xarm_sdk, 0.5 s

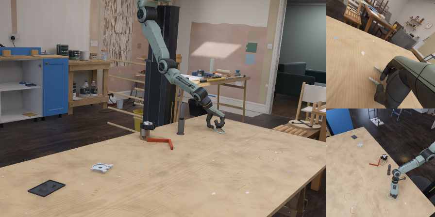R 54 615 8, 0 0 -100, -76 65 0, 4, tips 22 40 129, 24 73 130, 8 52 89, -14 49 80. Base. Camera 1992 1700 615, -77 -60 -22, -63 78 7
arm.set_servo_cartesian([54.3, 615.0, 8.4, 179.9, 0.2, -130.2])
arm.set_gripper_position(29)
arm.move_thumb(22.4, 39.6, 129.0)
arm.move_index(24.1, 73.0, 130.5)
arm.move_middle(8.2, 52.3, 89.1)
arm.move_ring(-13.5, 48.5, 79.6)
base.move(0.0, 0.0, 0.0)

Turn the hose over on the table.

arm.set_servo_cartesian([62.4, 609.6, 35.7, 175.7, -0.1, -145.5])
arm.set_gripper_position(32)
arm.move_thumb(22.3, 39.7, 129.1)
arm.move_index(23.7, 72.8, 130.4)
arm.move_middle(7.4, 52.5, 89.0)
arm.move_ring(-13.5, 48.5, 79.7)
base.move(-0.2, 0.0, 0.0)
